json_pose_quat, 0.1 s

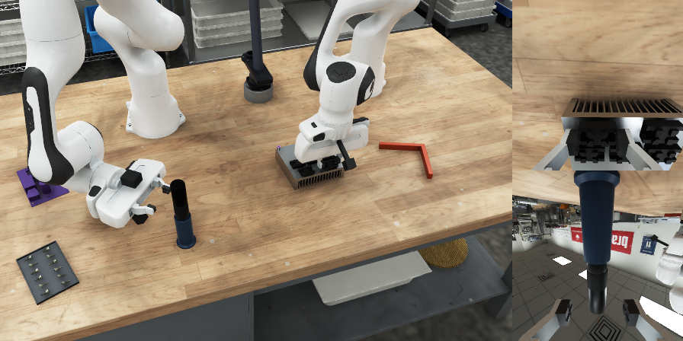R 512 -410 126, 64 77 0, -77 64 0, 56. L 445 60 58, 0 1 -100, 5 -100 -1, 38. Camera 1307 -427 917, -70 22 -68, 30 95 0
{"right": {"position": [0.512, -0.410, 0.126], "rotation": [0.641, -0.299, 0.640, 0.299], "gripper": 0.056}, "left": {"position": [0.445, 0.060, 0.058], "rotation": [0.006, -1.000, -0.023, -0.002], "gripper": 0.038}}

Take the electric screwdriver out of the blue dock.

{"left": {"position": [0.445, 0.060, 0.055], "gripper": 0.028}}
